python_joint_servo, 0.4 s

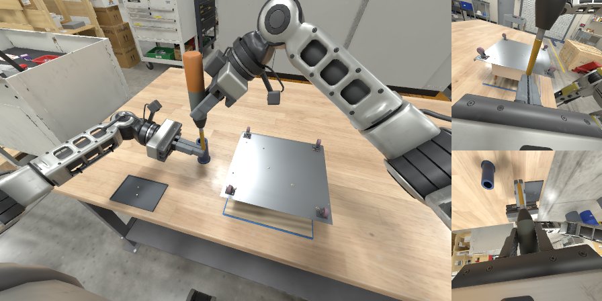R joints 75 0 -57 78 88 -80 -30, 428 168 289, -14 67 -73, -98 -20 0, 34. L joints 22 52 -28 90 -49 71 -86, 427 181 153, 4 -97 -24, -100 -4 0, 1. Torso joints 394. Base. Head 16 46. Camera 118 22 508, 67 19 -72, 27 -96 0
right.servo_j([1.304, -0.005, -1.003, 1.354, 1.541, -1.400, -0.529])
right.gripper.move(0.034)
left.servo_j([0.389, 0.905, -0.488, 1.570, -0.859, 1.247, -1.495])
left.gripper.move(0.001)
torso.move(0.394)
base.move(0.000, 0.000, 0.000)
head.move(0.273, 0.801)

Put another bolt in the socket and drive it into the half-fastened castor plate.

right.servo_j([1.307, -0.005, -1.002, 1.353, 1.544, -1.404, -0.527])
right.gripper.move(0.000)
left.gripper.move(0.016)
head.move(0.275, 0.801)
